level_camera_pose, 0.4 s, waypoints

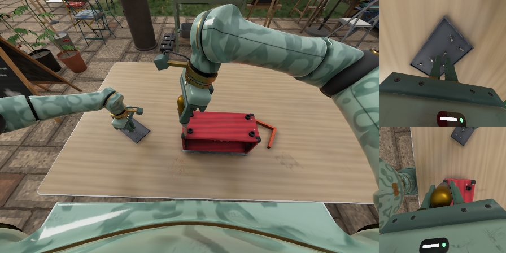R -22 298 240, -33 94 -5, -17 0 99, 34. L -301 558 348, 0 100 0, -15 0 -99, 11. Base. Head 0 57. Camera 590, 0 84 54, 100 0 0
R495575310467594495483500599034 L425639337500600500485500401011 B500500500 E500500

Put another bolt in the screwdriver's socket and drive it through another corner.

R495576310466594495484500599024
